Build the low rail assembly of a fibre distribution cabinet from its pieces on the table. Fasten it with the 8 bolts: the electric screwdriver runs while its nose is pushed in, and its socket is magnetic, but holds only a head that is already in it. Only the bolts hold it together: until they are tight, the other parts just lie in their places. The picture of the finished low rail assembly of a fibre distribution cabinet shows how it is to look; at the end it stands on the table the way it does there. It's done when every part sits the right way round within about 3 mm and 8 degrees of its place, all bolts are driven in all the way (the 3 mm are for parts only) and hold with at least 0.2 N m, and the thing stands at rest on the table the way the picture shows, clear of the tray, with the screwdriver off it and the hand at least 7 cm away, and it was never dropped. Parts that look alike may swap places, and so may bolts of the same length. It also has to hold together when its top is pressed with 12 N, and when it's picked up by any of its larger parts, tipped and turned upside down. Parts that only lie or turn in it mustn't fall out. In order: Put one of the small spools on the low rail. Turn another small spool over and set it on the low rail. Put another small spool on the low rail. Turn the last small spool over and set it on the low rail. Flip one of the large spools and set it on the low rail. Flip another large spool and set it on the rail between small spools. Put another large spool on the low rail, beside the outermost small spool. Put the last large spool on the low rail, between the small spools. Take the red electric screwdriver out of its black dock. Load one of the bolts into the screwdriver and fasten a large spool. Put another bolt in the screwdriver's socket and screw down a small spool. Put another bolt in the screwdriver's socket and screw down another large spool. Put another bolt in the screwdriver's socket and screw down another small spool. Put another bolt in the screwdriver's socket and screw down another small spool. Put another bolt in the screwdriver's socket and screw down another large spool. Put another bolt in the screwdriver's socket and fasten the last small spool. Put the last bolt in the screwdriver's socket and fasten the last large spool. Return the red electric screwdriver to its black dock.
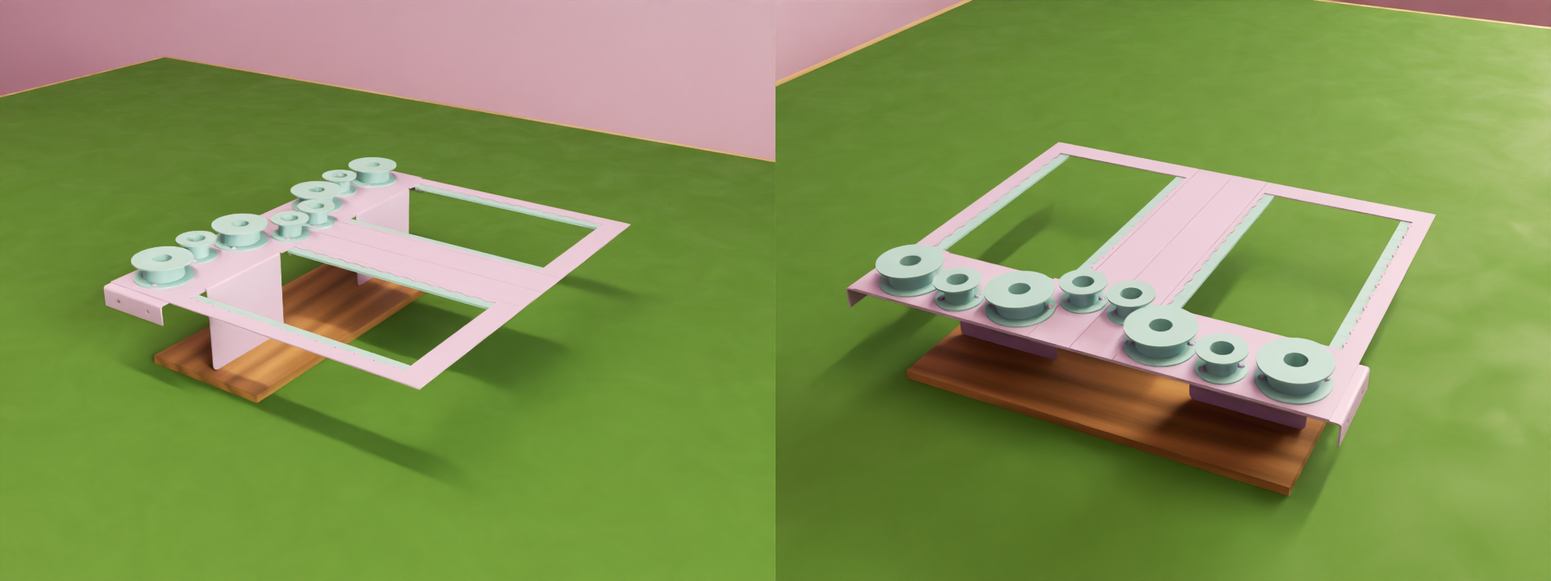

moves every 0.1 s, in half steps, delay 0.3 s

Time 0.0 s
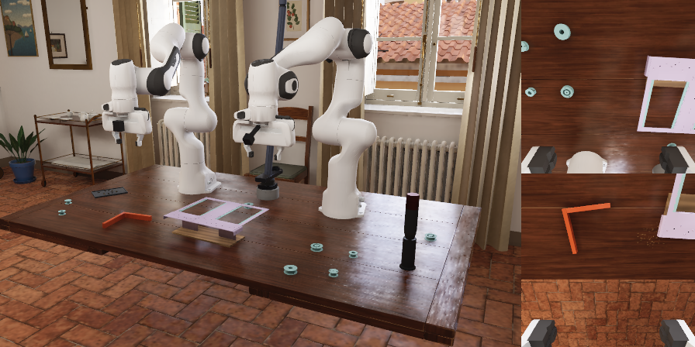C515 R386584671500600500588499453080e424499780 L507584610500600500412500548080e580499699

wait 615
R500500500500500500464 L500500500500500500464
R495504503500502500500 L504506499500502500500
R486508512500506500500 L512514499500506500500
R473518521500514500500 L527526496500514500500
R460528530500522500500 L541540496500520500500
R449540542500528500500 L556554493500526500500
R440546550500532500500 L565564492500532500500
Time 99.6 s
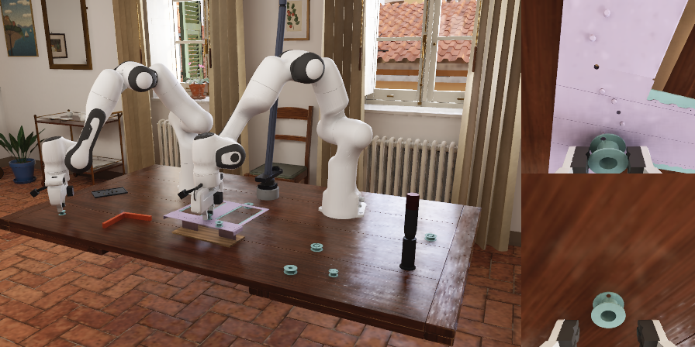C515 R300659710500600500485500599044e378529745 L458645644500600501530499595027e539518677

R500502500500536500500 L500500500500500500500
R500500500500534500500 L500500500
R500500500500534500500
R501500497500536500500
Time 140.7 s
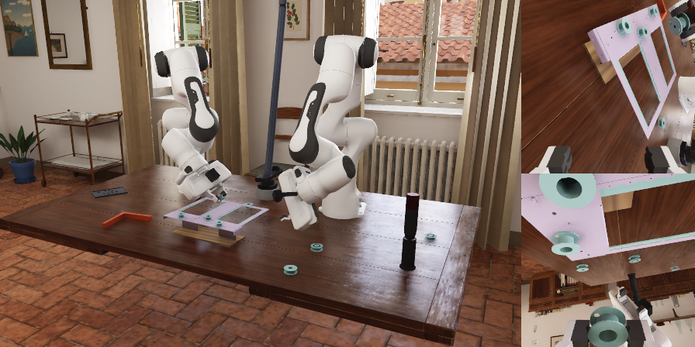C515 R468627639558576471560484578027e429514740 L522632620435567536475437573056e578505672

R451532531533516555500e546504507 L565558497456536457500
R454534531528512549500 L566558494460538455500
R462530523521510539500 L563558493464538454500
R472524512515508526500 L553552493469534461500
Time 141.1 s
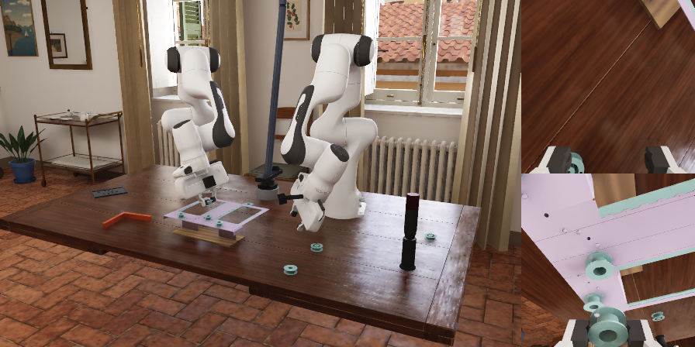C515 R456635646517598491575493566027e440513742 L538645618469593518485476596056e576504674

R487518506507502514500 L540546495477526470500
R496512501 L527534496485516478500
R500510500501500502500 L514526500492508488500
R500504500 L507516500497504495500
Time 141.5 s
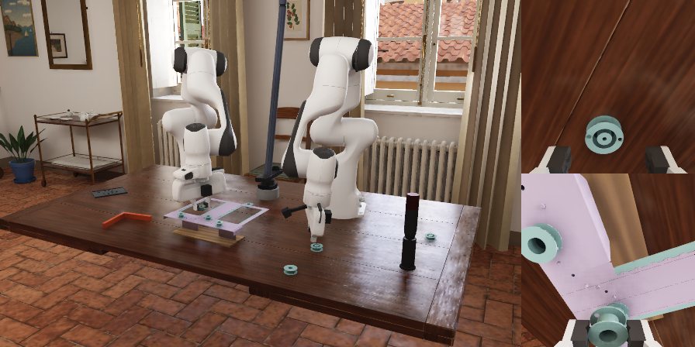C515 R451639648501600500578499562027e444515741 L548654616494600504503496600056e573508667

L503512501
hold
hold
hold
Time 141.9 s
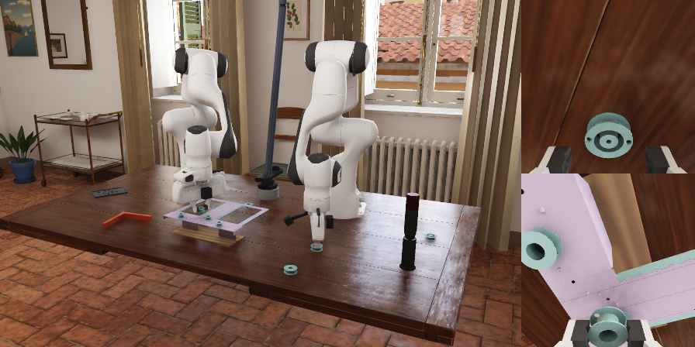C515 R451640648500600500578500562027e445516740 L550658616500600500507500600056e569510664

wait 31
R500502500 L501502502
R500504500500502500500 L504506502
R500510500 L504510502
R502516499500502500500 L502512499
R500520500500502500500 L499512498
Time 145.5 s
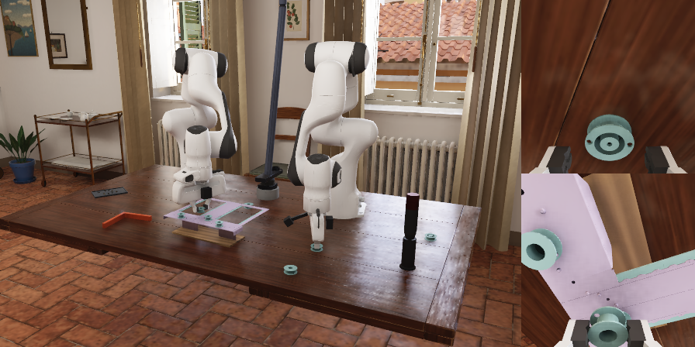C515 R451640648500600500578499562027e445516740 L550659616500600501507499600056e569510663

R500518500 L500514500
R500516500 L501512502
R500514500 L500508500
R500510500 L500504500
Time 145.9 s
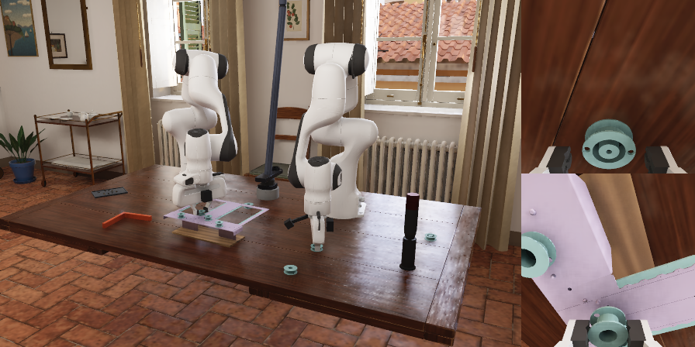C515 R451644648500600500579499561027e446518738 L550661616500600501507499600056e568512660

R500504500 L500502500
R500502500500500500515 L500500500500500500479
R500502500500500500508
hold
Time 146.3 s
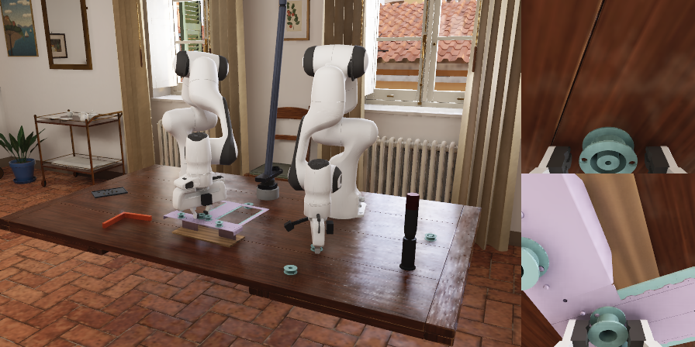C515 R451646648501600500579499561027e446519737 L550663616500600501507499600056e568513659

hold
hold
hold
hold
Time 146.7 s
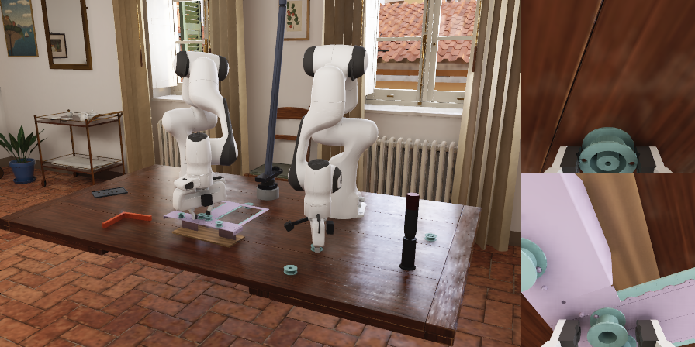C515 R451646648501600500579499561035e446519737 L550663616500600501507499600040e568513659

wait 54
R500496500 L500498500
R501490502 L500496500
R501482502 L500494500
R500476500499502498500 L498490501501498502500
R507470496497502492500 L494478502503494505500
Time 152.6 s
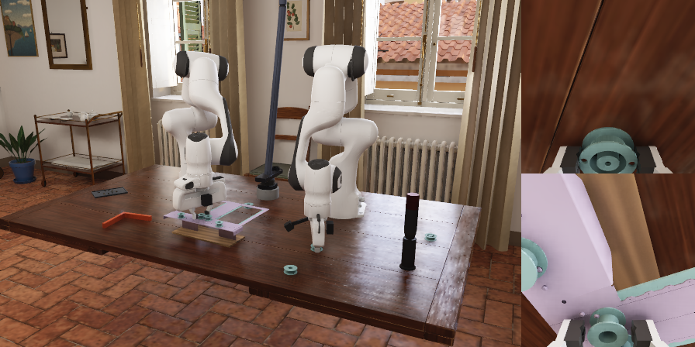C515 R451645648501600500579499561035e446518737 L550663616500600501507499600040e568513660

R516466492493504486523 L485468503507486510500
R528462484486506473500 L472458505512474518500e532476534
R536460478481510457500 L458452509520462525500
R543462474477512445500 L445448511527454530500
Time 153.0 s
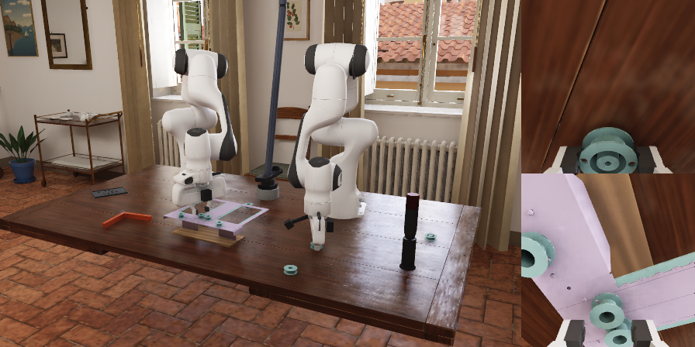C515 R453639648506600497580497559039e444515740 L549658617496600503502497600040e572510663

R549464472475514438500e445494494 L436448512534448532500
R552464474473514436500e437500489 L432450510539448532500
R550458474475514435500 L435452510541450532500
R555458470477512431500 L436454509546452529500
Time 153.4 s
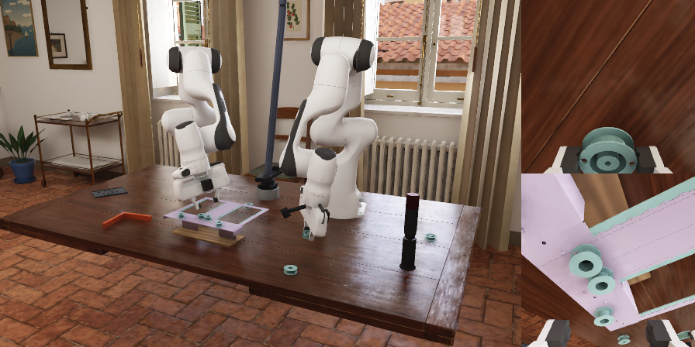C515 R460632643535592483581479555058e435513741 L540649619477596513476481595040e576505671

R556458465478510428500 L435454510551454528500
R555458467478508428500 L437452511554456526500
R550454471479506430500 L441452513556458525500
R542456476481506436500 L439454513560462524500
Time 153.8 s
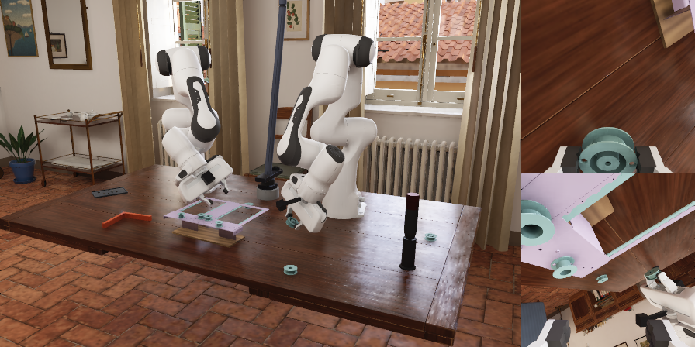C515 R472624637570561464570452554058e426515738 L526639621450582528451447569040e577504673

R534460479483504444500 L436456509563466522500
R523472484488502457500 L438454508567470520500
R515486490493500471500 L439448510568474519500
L439448510570478518500
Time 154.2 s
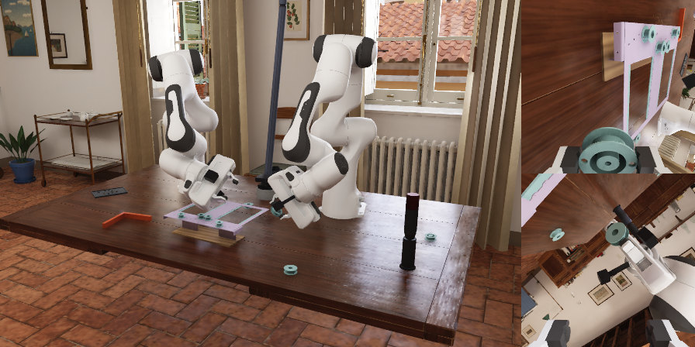C515 R483614631588513454542432560058e420520732 L511629624426554541448416518040e578506670

R502500499 L441450509570484518500
R500498500499500498500 L447456507564488517500
L455464504555492513500
L469476504540496509500
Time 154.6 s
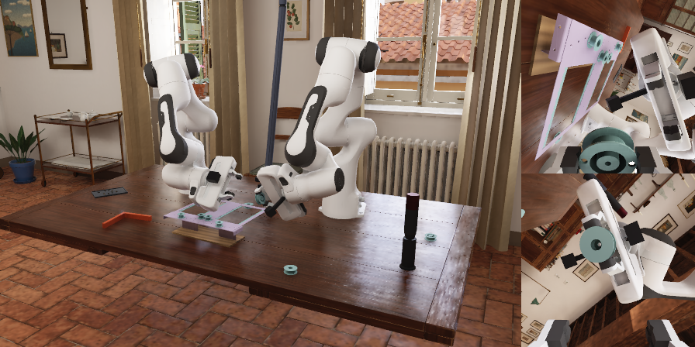C515 R485612630588500453533429562058e418522729 L500619626415526546458414472040e579509662

L481484503526498506500
L489492502513500505500
L496498501504500502500
hold
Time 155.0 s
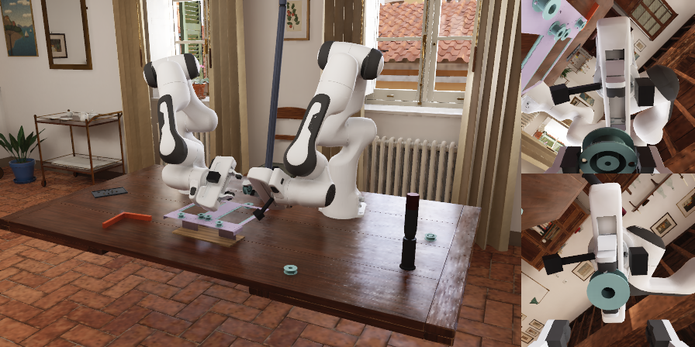C515 R485612630588500453533429563058e418522729 L492612628412503547466427441040e580513657

hold
hold
hold
hold
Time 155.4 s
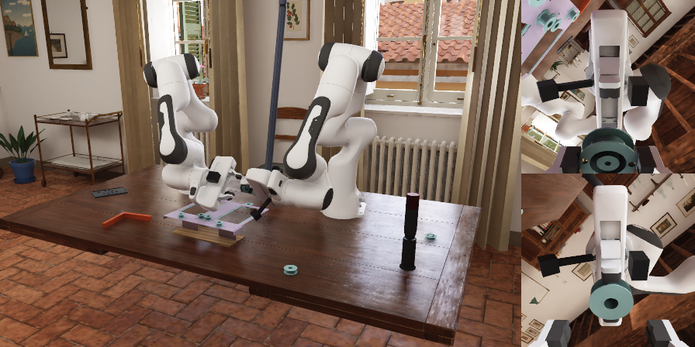C515 R485612630588500453533429563058e418522729 L491612628412500547467429438040e580513656

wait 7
R502500499
R506500501
R510500500
R513500498
R515500494
R517500493
R518498490
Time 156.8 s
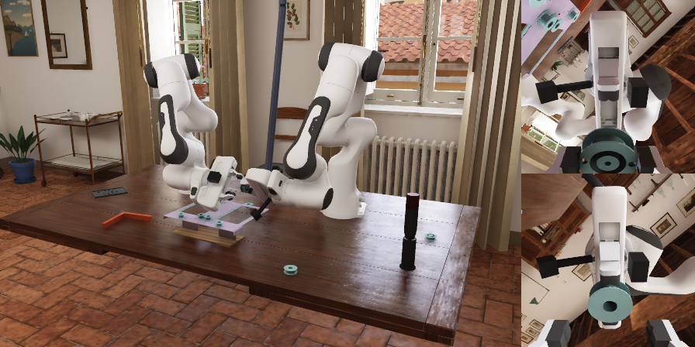C515 R487612629588500453533429563058e418523729 L491612628412500547467429438040e580513656

R518498490
R514500493
R511502495
R507500496500500500477
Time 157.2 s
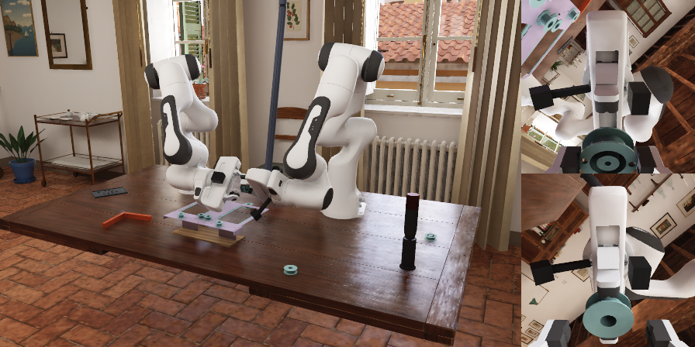C515 R490611628588500453533429563058e420524727 L491612628412500547467429438040e580513656

hold
hold
hold
hold
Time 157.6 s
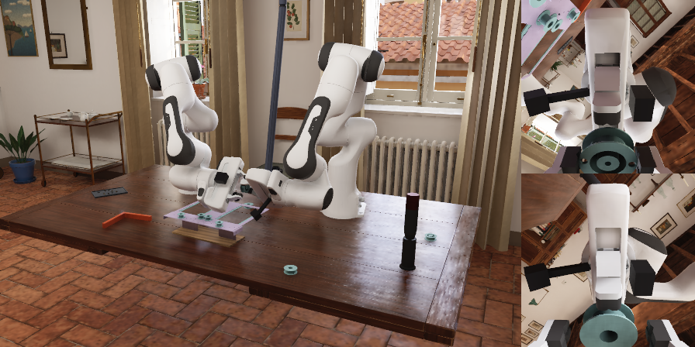C515 R492612627589500454533429563047e420525727 L491612628412500547467429438040e580513656

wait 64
L500500500500500500515
hold
hold
hold
hold
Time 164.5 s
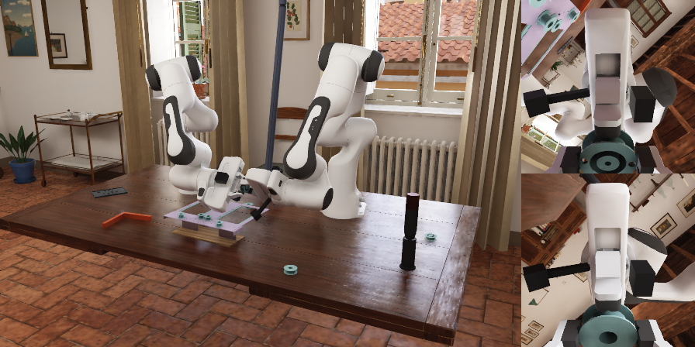C515 R492612627588500453533429563040e420525727 L491612628412500547467429438050e580513656

L503500501
R498500501 L508498497
R495500503 L513498491
R492498506 L518500488
R486500507506500501500 L529502485499500498500
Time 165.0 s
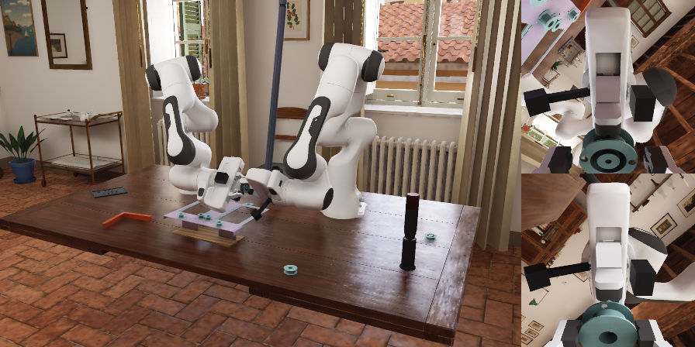C515 R492612627589500453533429563040e420525727 L491611628412500547467429438055e580513656

R478502510514500503500 L541502482498500497505
R467508515527502504500 L557502481493500493500
R459516521541504506500 L570502479487502487500
R449522525554508509500 L585504476482502484497
